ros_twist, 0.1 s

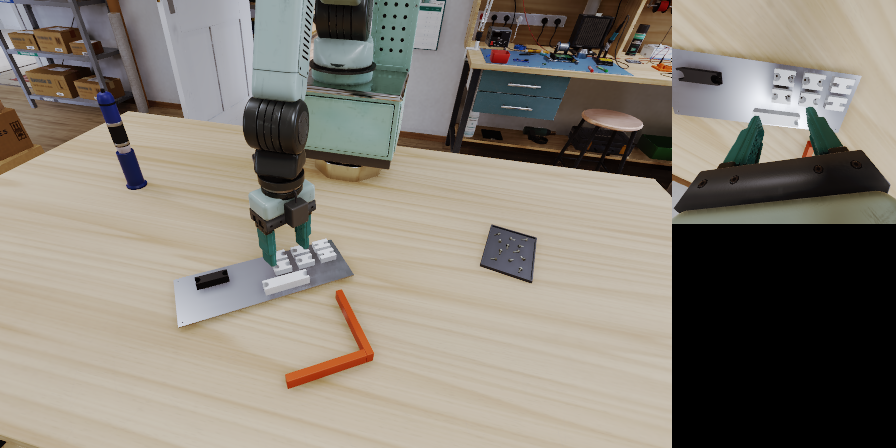R 466 -18 834, 0 0 -100, -82 57 0, 59. Camera 897 161 1247, -77 -16 -61, -23 97 3

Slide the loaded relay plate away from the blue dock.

twist: {linear: {x: 0.017, y: 0.032, z: 0.002}, angular: {x: 0.00, y: -0.01, z: 0.72}}
gripper: {position: 0.062}
